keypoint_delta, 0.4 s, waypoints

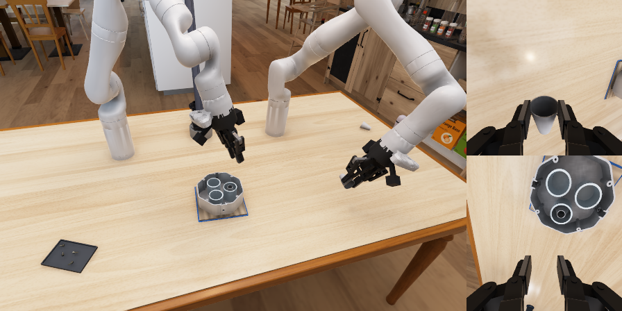R 17 483 643, 31 95 -4, -50 20 84, 32. L 376 558 618, -45 89 7, -89 -43 -17, 33. Camera 1438, 1 61 79, 100 -2 0

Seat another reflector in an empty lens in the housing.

R490477503528481490543487496 L443493499476474491442470522
